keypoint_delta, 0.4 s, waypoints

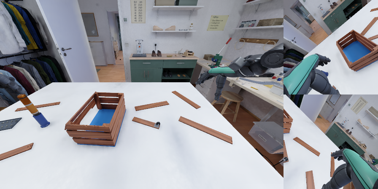R 305 221 385, -5 99 16, -26 -17 95, 96, tips 15 -12 123, 21 106 124, 4 106 125, -13 107 122, -28 104 102. L -409 160 213, 0 100 0, 0 0 -100, 96, tips 15 12 123, 21 -106 124, 4 -106 125, -13 -107 122, -28 -104 102. Base. Head 0 23. Camera 1273, 0 54 84, 100 0 0

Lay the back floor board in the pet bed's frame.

R498499500501501499501501499t500500500i500500500m500500500r500500500l500500500 L498501500500499499501499499 B503567500
